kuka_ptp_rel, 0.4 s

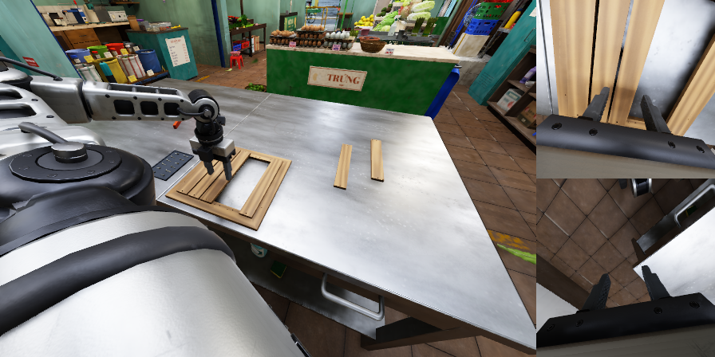R joints 83 63 -69 115 -87 104 56, 389 -271 931, 0 0 -100, 7 100 0, 54. L joints 70 105 -85 119 -92 76 -141, 271 465 819, 0 0 -100, 42 -91 0, 54. Torso joints 325. Base. Head 47 44. Camera 96 60 1202, 49 52 -70, 73 -69 0

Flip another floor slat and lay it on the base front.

L: PTP_REL {A1 3.44, A2 2.15, A3 10.33, A4 1.89, A5 6.40, A6 11.94, A7 -0.68}
